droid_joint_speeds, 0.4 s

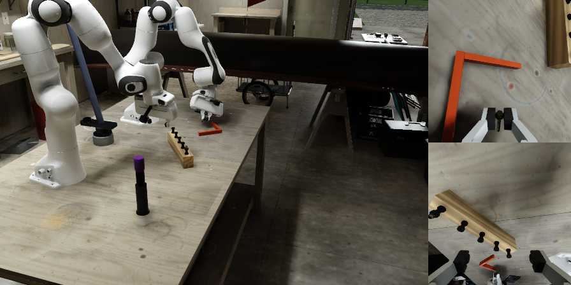R joints 56 -11 -12 161 9 22 -45, 342 -76 936, 3 17 -98, -99 15 0, 80. L joints 26 15 -33 152 76 49 62, 427 345 823, 8 -62 -78, -68 -61 42, 11. Camera 1007 -1458 1511, -26 88 -40, 96 29 2

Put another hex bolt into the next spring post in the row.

[0.00, 0.00, 0.00, 0.00, 0.00, 0.00, 0.00, 0.00, 0.09, 0.02, 0.15, -0.12, -0.03, 0.38, -0.29, 0.99]
